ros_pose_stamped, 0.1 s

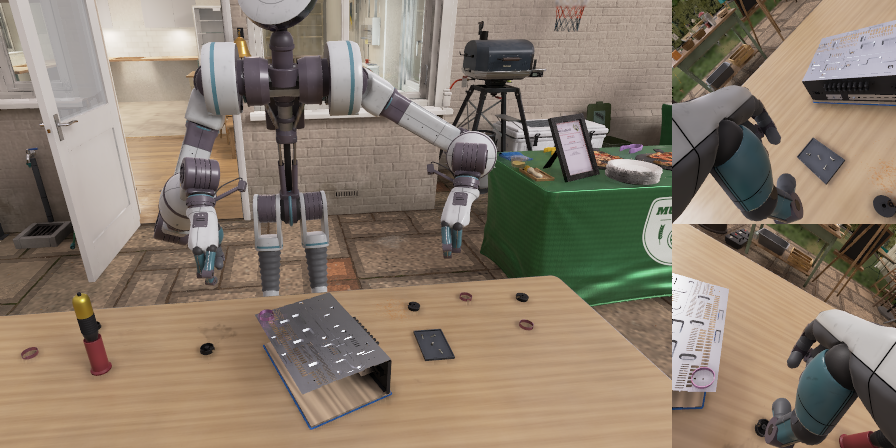R 541 -197 226, 0 7 -100, 100 -9 0, 29, tips 24 24 133, 25 92 135, 8 54 92. L 522 396 235, 0 0 -100, -90 43 0, 28, tips 24 -24 133, 25 -92 135, 9 -55 93. Base. Camera 1485 -25 782, -90 12 -42, 13 99 -1
right_pose: {position: {x: 0.5415, y: -0.1971, z: 0.2256}, orientation: {x: -0.739, y: -0.673, z: -0.025, w: 0.024}}
right_gripper: {position: 0.0288}
right_thumb: {thumb_x: 0.0239, thumb_y: 0.0240, thumb_z: 0.1333}
right_index: {index_x: 0.0245, index_y: 0.0925, index_z: 0.1353}
right_middle: {middle_x: 0.0084, middle_y: 0.0539, middle_z: 0.0924}
left_pose: {position: {x: 0.5222, y: 0.3957, z: 0.2347}, orientation: {x: -0.536, y: 0.844, z: -0.001, w: 0.001}}
left_gripper: {position: 0.0284}
left_thumb: {thumb_x: 0.0241, thumb_y: -0.0244, thumb_z: 0.1332}
left_index: {index_x: 0.0245, index_y: -0.0918, index_z: 0.1348}
left_middle: {middle_x: 0.0087, middle_y: -0.0546, middle_z: 0.0926}
base: {forward: 0.0000, left: 0.0000, turn_left: 0.000}

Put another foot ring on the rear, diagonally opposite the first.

right_pose: {position: {x: 0.5346, y: -0.2507, z: 0.2466}, orientation: {x: -0.727, y: -0.686, z: -0.018, w: 0.024}}
right_gripper: {position: 0.0290}
right_thumb: {thumb_x: 0.0239, thumb_y: 0.0238, thumb_z: 0.1333}
right_middle: {middle_x: 0.0085, middle_y: 0.0541, middle_z: 0.0922}
left_pose: {position: {x: 0.5223, y: 0.3955, z: 0.2348}, orientation: {x: -0.536, y: 0.844, z: 0.000, w: 0.001}}
left_gripper: {position: 0.0288}
left_thumb: {thumb_x: 0.0238, thumb_y: -0.0237, thumb_z: 0.1327}
left_index: {index_x: 0.0242, index_y: -0.0919, index_z: 0.1348}
left_middle: {middle_x: 0.0088, middle_y: -0.0546, middle_z: 0.0927}
base: {forward: 0.0001, left: -0.0001, turn_left: 0.000}
